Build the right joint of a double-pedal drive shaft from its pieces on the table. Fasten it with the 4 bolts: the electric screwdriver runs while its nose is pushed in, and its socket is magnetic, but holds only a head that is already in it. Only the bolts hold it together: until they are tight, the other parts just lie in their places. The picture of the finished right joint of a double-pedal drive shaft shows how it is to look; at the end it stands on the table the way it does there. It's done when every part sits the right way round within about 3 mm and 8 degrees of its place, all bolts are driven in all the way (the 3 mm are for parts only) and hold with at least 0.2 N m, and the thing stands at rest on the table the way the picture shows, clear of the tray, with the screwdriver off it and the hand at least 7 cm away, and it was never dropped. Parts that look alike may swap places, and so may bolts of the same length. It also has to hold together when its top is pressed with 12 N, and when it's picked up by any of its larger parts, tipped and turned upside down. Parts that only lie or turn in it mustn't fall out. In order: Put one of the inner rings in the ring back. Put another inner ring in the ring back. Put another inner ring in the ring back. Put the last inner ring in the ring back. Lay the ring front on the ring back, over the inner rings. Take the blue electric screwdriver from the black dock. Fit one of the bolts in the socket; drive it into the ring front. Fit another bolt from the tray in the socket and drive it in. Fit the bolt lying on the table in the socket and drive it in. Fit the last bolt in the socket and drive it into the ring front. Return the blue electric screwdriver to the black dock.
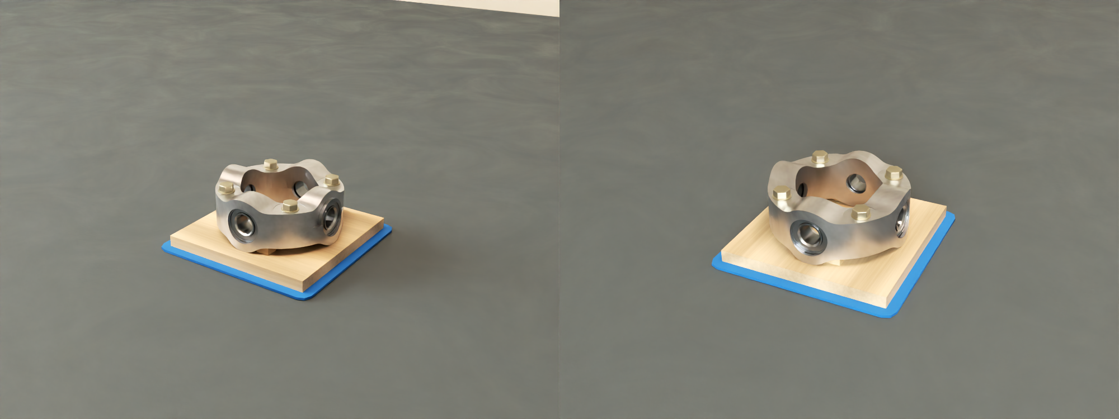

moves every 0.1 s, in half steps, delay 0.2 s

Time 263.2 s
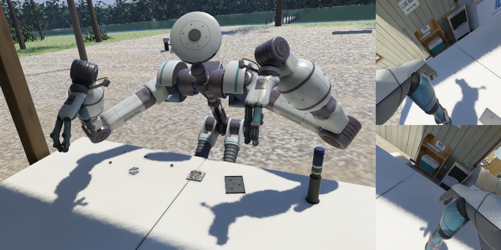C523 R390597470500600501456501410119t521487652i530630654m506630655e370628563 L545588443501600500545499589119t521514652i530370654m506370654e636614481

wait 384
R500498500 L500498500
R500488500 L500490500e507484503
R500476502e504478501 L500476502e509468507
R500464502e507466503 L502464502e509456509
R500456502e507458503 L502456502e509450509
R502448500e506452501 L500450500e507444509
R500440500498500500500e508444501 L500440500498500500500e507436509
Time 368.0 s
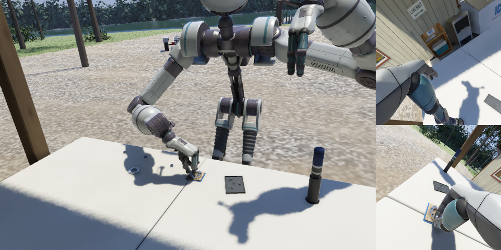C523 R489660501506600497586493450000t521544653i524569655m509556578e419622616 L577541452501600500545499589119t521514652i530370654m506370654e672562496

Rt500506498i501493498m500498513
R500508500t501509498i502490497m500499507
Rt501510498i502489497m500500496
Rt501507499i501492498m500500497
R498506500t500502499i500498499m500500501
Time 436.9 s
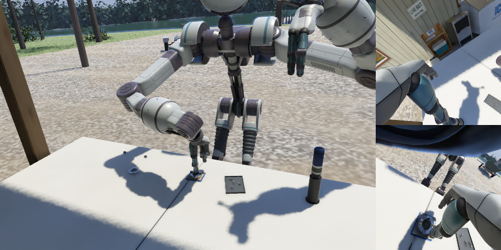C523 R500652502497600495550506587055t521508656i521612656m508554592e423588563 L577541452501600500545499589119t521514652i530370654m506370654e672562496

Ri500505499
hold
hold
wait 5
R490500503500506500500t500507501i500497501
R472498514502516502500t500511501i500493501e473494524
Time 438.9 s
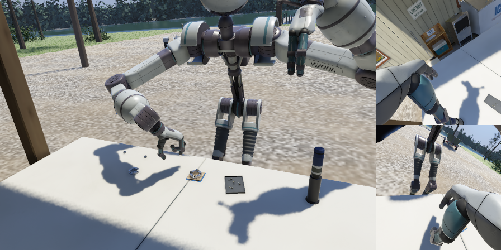C523 R464649523492599510594504535035t523520642i522597645m508554592e396581606 L577541452500600500545499589119t521514652i530370654m506370654e672562496

R406512550510552500500t500509498i502491497
R408512550510552499500t500509500i501494500
R409512552508554497500t500506500i500495500
R407510554508554497500t500501500i500496500
R405510555508552497500e492460594
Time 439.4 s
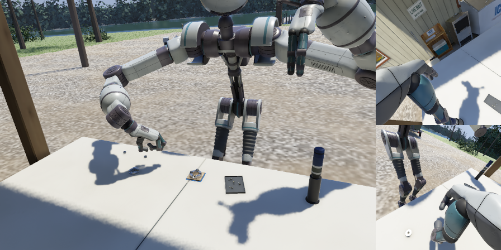C523 R441651535499598521599503490018t524531633i526585635m508554592e390575628 L577541452500600500545500589119t521514652i530370654m506370654e672562496

R406514550507552495500t500501500
R408518548507554495500t500499500
R408522550507554493500t500501499i500497499m500500499
R411522552505556493500t501503498i501495498m501500496
R414520549503556493500t501505498i501495498
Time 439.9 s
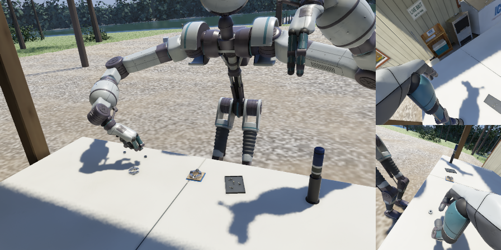C523 R414655551517595525579502439014t524533634i526581635m508554592e389565657 L577541452500600500545500589119t521514652i530370654m506370654e672562496

R426520546503552493500t500501501i500502501m500500502
R441520539503544493500
R460522530503532495500
R483522523
R498518514
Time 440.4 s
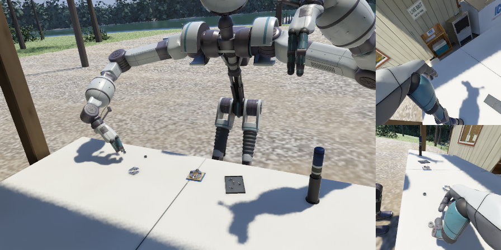C523 R396660562533593517546500411010t524536633i526579635m509554592e391559669 L577541452500600500545500589119t521514652i530370654m506370654e672562496

R501508506
hold
hold
hold
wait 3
R500500500500502500500
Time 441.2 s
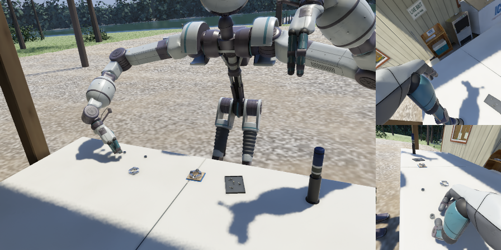C523 R394663565534593516541501409012t524536634i526581635m508554593e391558671 L577541452501600500545499589119t521514652i530370654m506370654e672562496

hold
R500502500500500500500
hold
R500500500
hold
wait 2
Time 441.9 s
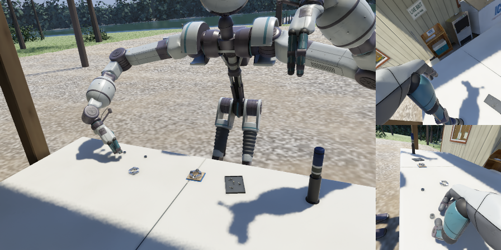C523 R394663565534593516540501408012t524536634i526581635m508554593e391558671 L577541452501600500545499589119t521514652i530370654m506370654e672562496

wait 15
R504502501
R517508508
R526514512
R522518511
R513516506e500496498
R506514501
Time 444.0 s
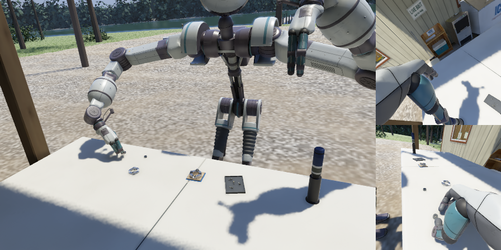C523 R398665567534593516540501408012t524536634i526581635m508554593e391557672 L577541452501600500545499589119t521514652i530370654m506370654e672562496

R500508498
R500508502
R500504500
Rt500502500i500498500
Rt500501499i500498499m500500499
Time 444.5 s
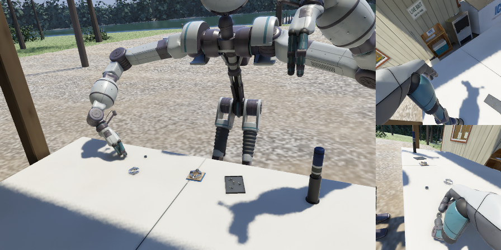C523 R399668567534593516540501408011t525536633i526581635m508554593e391557671 L577541452501600500545499589119t521514652i530370654m506370654e672562496

Rt500504499i500496499m500500497
Rt500506498i501495498m500499496
Rt500503499i501497499m500500496
Rt500504499i501497499m500500496
Rt500503499i500497499m500500496
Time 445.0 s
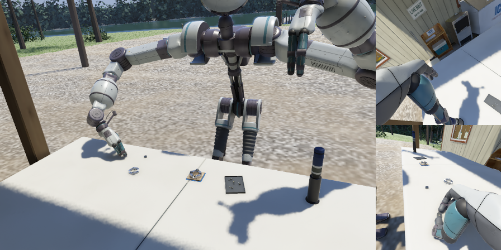C523 R399668567534593516540501408004t525540632i527576634m508554590e391558671 L577541452501600500545499589119t521514652i530370654m506370654e672562496

Rt500503500m500500496
Rt500503500i500497500m500500496
Rt500502500m500500496
hold
Rt500503499i500497499m500501498
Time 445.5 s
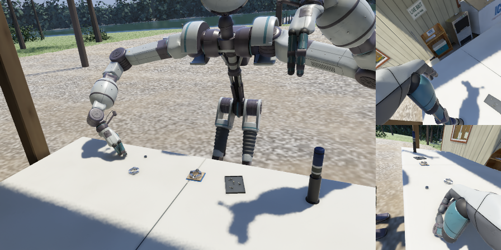C523 R399668567534593516540501408001t525542631i527574634m508554584e391558671 L577541452501600500545499589119t521514652i530370654m506370654e672562496

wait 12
Rt500504499i501496499
hold
Ri501495499
Rt500505499m500500499
hold
Rm500501498
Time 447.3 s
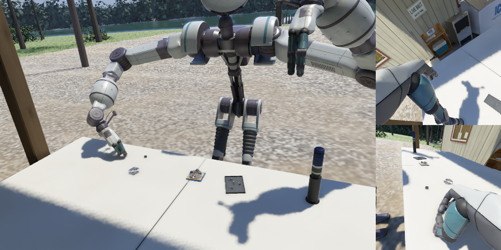C523 R399668567534593516540501408001t524543632i527574635m508555579e391558671 L577541452501600500545499589119t521514652i530370654m506370654e672562496

hold
Ri501495497
hold
R500500500
R500496500
R502492500494500513500
R504488501485500535500t501506498i501494498
R507486505479500548500
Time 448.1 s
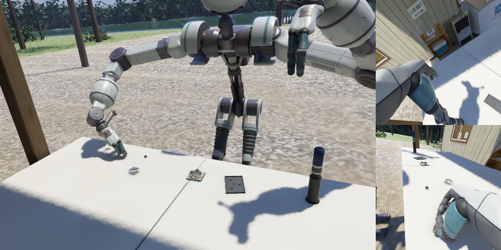C523 R399668567533593515540501408001t524543633i527573635m508556579e392556673 L577541452501600500545499589119t521514652i530370654m506370654e672562496

R507486505477500552500
R507490503480500543500
R506494499484500531500
R504500499487500524500
R504500501489500522500
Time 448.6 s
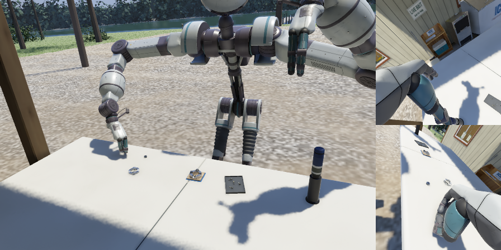C523 R399665567497600500540502408001t524543633i528573635m508556579e394546682 L577541452501600500545499589119t521514652i530370654m506370654e672562496

R504500501491500522500
R504498501493500519500
R504498501492500517500
R502500502492500517500
R502502502492498517500t501506497
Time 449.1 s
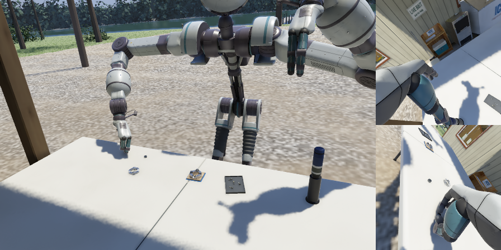C523 R399665567475596491539501408001t524543633i528573635m508556579e395542685 L577541452501600500545499589119t521514652i530370654m506370654e672562496

R502500502492498517500
R502498500492500517500
R502500502491500520500
R502502502491500522500
R502502500489500524500
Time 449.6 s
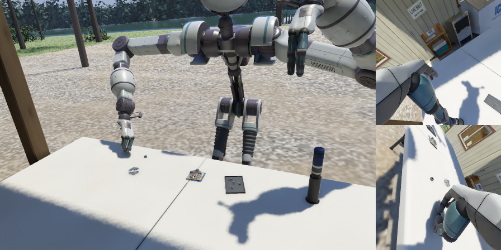C523 R399665567462591485540501408001t524543633i528573635m508556579e395542686 L577541452501600500545499589119t521514652i530370654m506370654e672562496

R502500500488500526500
R504502501486500528500
R505504503484500539500
R507508503481500545500
R504510501482500543500t501506497
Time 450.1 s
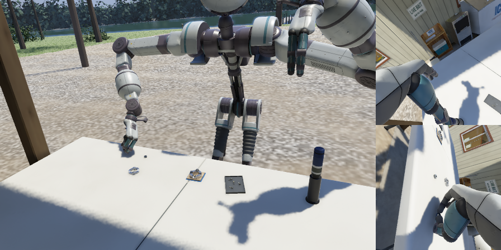C523 R399665567440576475539500408001t524543633i528573635m508556579e395545685 L577541452501600500545499589119t521514652i530370654m506370654e672562496

R504508499485500535500
R500506502493500519500
R498506502t501504498i500496498
R498504500t500501500i500499500
R500504500t500499500i500501500
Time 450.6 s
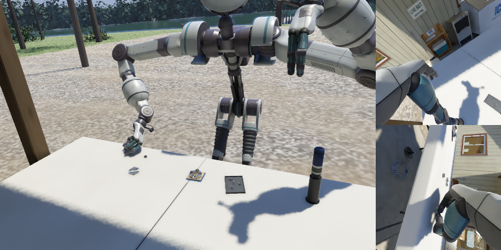C523 R399665567422554467539500408001t524544633i528573635m508556579e394552681 L577541452501600500545499589119t521514652i530370654m506370654e672562496

R500504500
R502498502t500498500i500502500
R507482503t500498500
R513468504t500496500i499504500m500499505
R517462506t500494500i499506500m500498509
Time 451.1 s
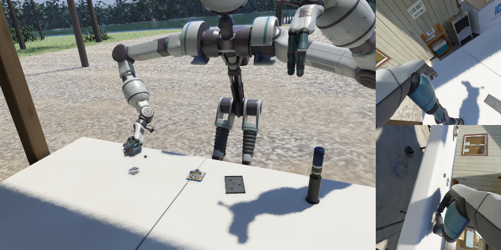C523 R399665567422553467539500408002t524543633i527574635m508556579e394553681 L577541452501600500545499589119t521514652i530370654m506370654e672562496

R515466506m500498509
R509480503m500499508
Rm500500506
hold
hold
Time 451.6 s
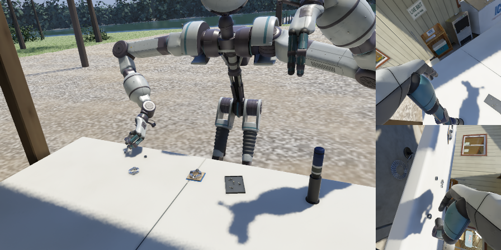C523 R403657568422553467539500408011t524536633i526580635m508554590e395548684 L577541452501600500545499589119t521514652i530370654m506370654e672562496

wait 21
Rt500500501
Rt500496506i498506508
Rt500482517i496522518
Rt502463519i496539517
Rt499460513i498539508
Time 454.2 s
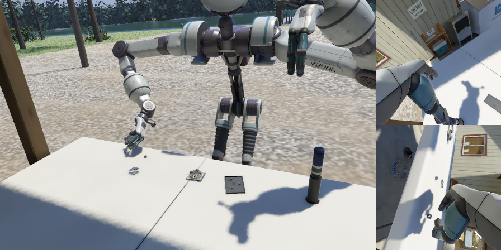C523 R403657568422553467539500408021t524530640i524589645m508554592e395548684 L577541452501600500545499589119t521514652i530370654m506370654e672562496

Rt499470503i500522501
Rt497485498i500510498
Rt498493498
Rt498497499
hold
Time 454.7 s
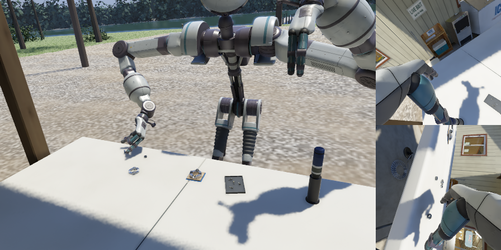C523 R403657568422553467539500408082t523488652i522628653m508554592e395548684 L577541452501600500545499589119t521514652i530370654m506370654e672562496

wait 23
R498498498502502490500t500509502i500497501
R493494497509508468500t500512502i500494502
R491490497513512452500t500514501i500491502
R491488497514514445500t500512500i500490501
R491488495510518446500t500509500i500490500e509474521
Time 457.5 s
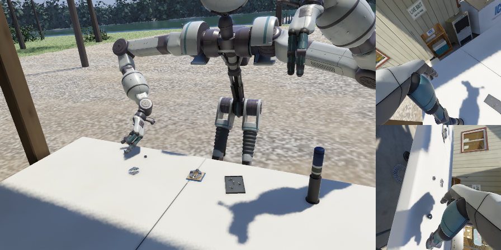C523 R402657568433569474534498406071t521498654i522623655m508554592e396543687 L577541452501600500545499589119t521514652i530370654m506370654e672562496

R491488497507524450500t500509500i500490500 Le500502498
R491490497503530455500t500510500i500490500
R489488496502538459500t500511500i500489500
R494502499500542462500t500510500i500490500
R493496497497546468500t500509500i500490500
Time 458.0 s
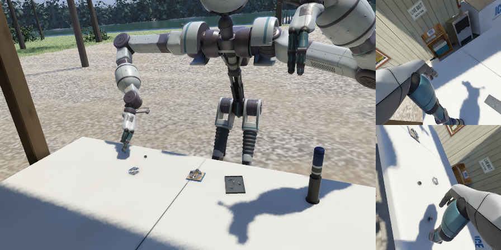C523 R401655568462592490512494401049t521512654i522608655m508554592e397538689 L577540452501600500545500589119t521514652i530370654m506370654e672562496

R493496497494548477500t500508500i500490500
R496498499493550481500t500508500i500489500
R496498501493552483500t500509500i501489500
R496498501494554485500t500509500i501494500
R496498499494554489500t500503500i501494500
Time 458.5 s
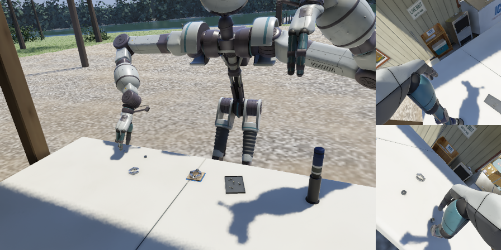C523 R401655568485599497466492406028t521525654i522592655m508554592e397539688 L577541452501600500545499589119t521514652i530370654m506370654e672562496

R498498498495556495500t500503500i500496500
R500498498496556499500t500502499i500494499
R500500498496556499500t501508498i501491498m500500497
R498500500498556498500t500501500i500499500m500500501
R500500500498556500500i500502501m500500501e485540452
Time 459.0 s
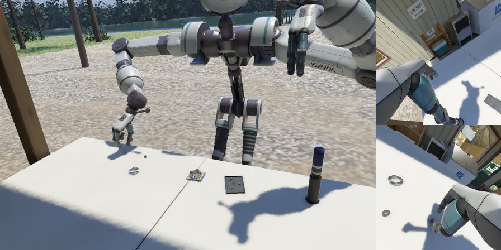C523 R400654568492600496423492436016t522532653i523583655m508554592e395544684 L577541452501600500545499589119t521514652i530370654m506370654e672562496

R500504498500548500500i499504501
R500512498500534502500
R500518500502520502500
hold
hold
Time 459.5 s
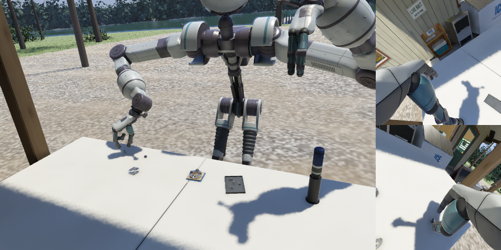C523 R400657568492600497404492474015t522533653i523583655m509554593e391554673 L577541452501600500545499589119t521514652i530370654m506370654e672562496

hold
hold
hold
hold
hold
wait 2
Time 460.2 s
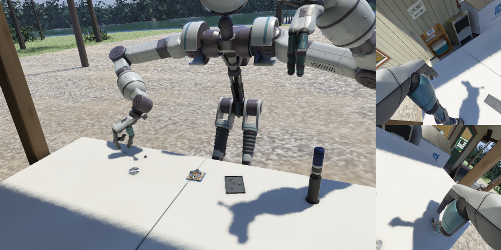C523 R400657568492600498404492474016t522533653i523583655m509554593e391555672 L577541452501600500545499589119t521514652i530370654m506370654e672562496

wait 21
R500504500
R500512498
R500520498
R500520500
R498516500
R498512500
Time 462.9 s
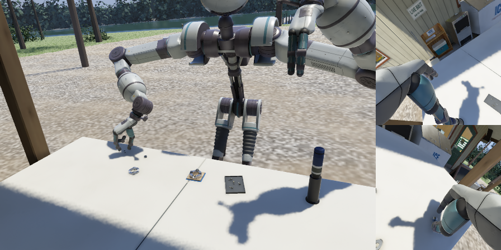C523 R400660567492600498404492474016t522533653i523583655m509554593e391556671 L577541452501600500545499589119t521514652i530370654m506370654e672562496

R500508500t500504500i501497500
R502506502t500507500i501494500
hold
Rt500503499i500498499
Rt500506498i500495498m500500498
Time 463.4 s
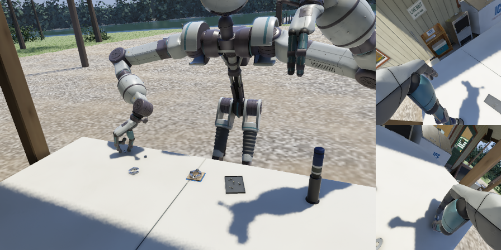C523 R400662568492600498404492474008t522538654i524578655m509554593e391557670 L577541452501600500545499589119t521514652i530370654m506370654e672562496

Rt500508498i501492498m500499496
Rt500508499
Rt500505499m500500496
Rm500500496
Rt500503499i500497499m500500496
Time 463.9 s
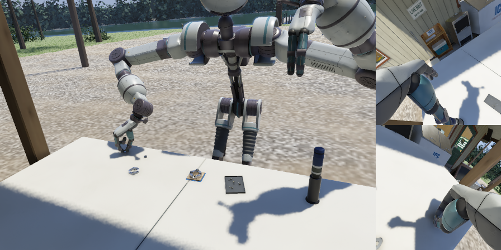C523 R400662568492600498404492474000t522546652i525571653m509553588e391558670 L577541452501600500545499589119t521514652i530370654m506370654e672562496

Rm500500496
Rm500500496
Rm500500496
Rm500500497
Rm500501497
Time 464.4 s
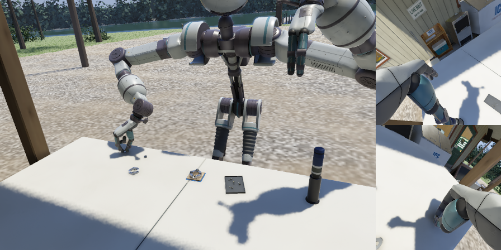C523 R400662568492600498404492474000t522546652i525570653m509554582e391558670 L577541452501600500545499589119t521514652i530370654m506370654e672562496

hold
Rm500502498
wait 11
Rt501503500
hold
Ri500497500
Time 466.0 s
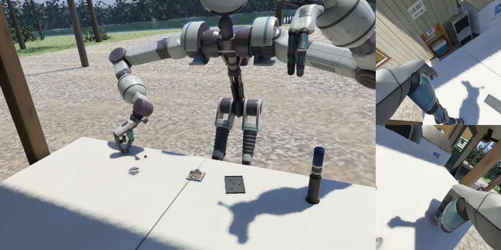C523 R400662568492600498404492474000t522546652i525571653m509556578e391558670 L577541452501600500545499589119t521514652i530370654m506370654e672562496

Rt501503499
Rt501504499i501496499
Ri501495499
Rt500504499
hold
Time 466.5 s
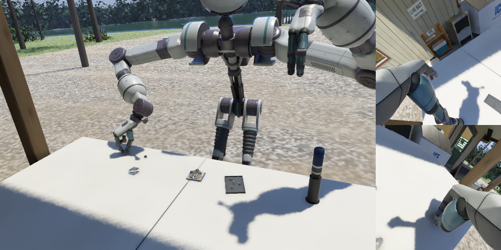C523 R400662568492600498404492474000t522547652i525570654m509556578e391558670 L577541452501600500545499589119t521514652i530370654m506370654e672562496

Rt500505499
Ri501495499
hold
Ri501494498
Rt501506499i501493498
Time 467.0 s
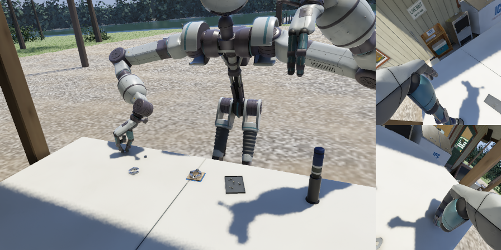C523 R400662568492600498404492474000t522547652i525570654m509556578e391558670 L577541452501600500545499589119t521514652i530370654m506370654e672562496

hold
Rt501506498i500494498
R501490496500498498500
R501472492500496498500
R508460473500492500500
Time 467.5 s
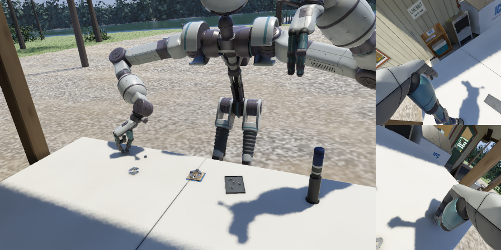C523 R400662568492600498404492474000t522547653i525570654m509556578e391557671 L577541452501600500545499589119t521514652i530370654m506370654e672562496

R520460444500488500500
R531470421500486500500
R535484408500486500500e489536429
R538490401500486500500
R540488403500486500500
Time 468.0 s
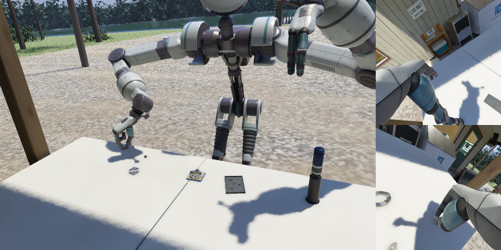C523 R404654557493600497406492466000t522547653i524570654m509556578e390559666 L577541452501600500545499589119t521514652i530370654m506370654e672562496

R543490407500484500500
R547488406500484500500
R551490411500484498500e502528417
R554486415498482498500
R557486419498482500500
